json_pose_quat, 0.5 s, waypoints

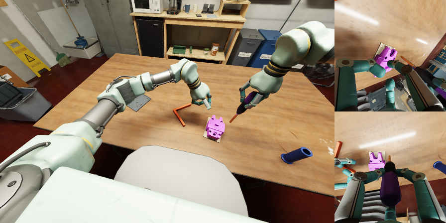R 506 -255 203, 1 2 -100, -70 -72 -2, 22, tips 0 -20 147, 15 11 146, -15 10 146. L 539 -112 114, 0 -60 -80, 76 -52 39, 9, tips 0 0 146, 17 -9 108, -16 -9 108. Base. Camera 101 15 559, 61 14 -78, 22 -98 0
{"right": {"position": [0.506, -0.255, 0.203], "rotation": [0.010, -0.926, 0.376, -0.002], "gripper": 0.022, "thumb": [0.000, -0.020, 0.147], "index": [0.015, 0.011, 0.146], "middle": [-0.015, 0.010, 0.146]}, "left": {"position": [0.539, -0.112, 0.114], "rotation": [0.289, 0.861, 0.397, -0.135], "gripper": 0.009, "thumb": [0.000, 0.000, 0.146], "index": [0.017, -0.009, 0.108], "middle": [-0.016, -0.009, 0.108]}, "base": [0.000, 0.000, 0.000]}

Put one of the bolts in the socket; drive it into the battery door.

{"right": {"position": [0.506, -0.260, 0.169], "rotation": [0.012, -0.926, 0.376, -0.002], "gripper": 0.007, "thumb": [0.000, -0.013, 0.144], "index": [0.007, 0.007, 0.142], "middle": [-0.009, 0.006, 0.142]}, "left": {"position": [0.539, -0.112, 0.113], "rotation": [0.290, 0.861, 0.397, -0.135], "gripper": 0.010, "index": [0.017, -0.010, 0.108]}, "base": [0.000, -0.001, 0.000]}
